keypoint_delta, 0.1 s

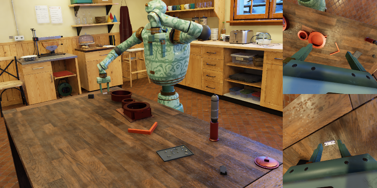R -348 587 2112, 1 100 0, 95 -1 31, 49. L 79 215 1514, 0 100 0, 55 0 -84, 110. Base. Camera 615, -2 29 96, 100 6 0

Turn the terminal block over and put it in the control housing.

R500508500500501500500501500 L500500500
